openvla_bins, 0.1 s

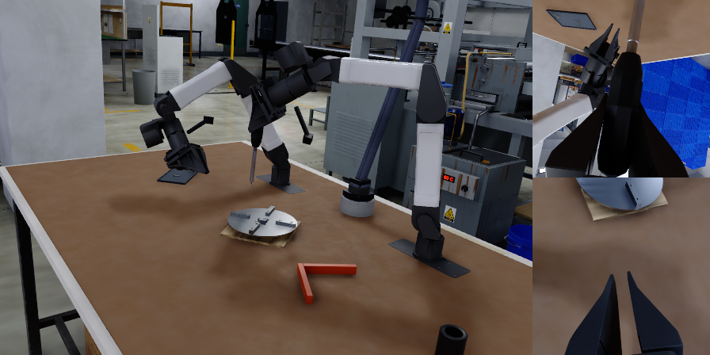R -178 -22 1407, 41 86 -31, -47 -9 -88, 14. L -29 -129 1269, -79 36 50, -43 28 -86, 29. Camera 531, 6 -95 -31

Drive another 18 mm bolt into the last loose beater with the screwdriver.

121 127 142 131 114 143 49 135 136 134 120 131 115 61
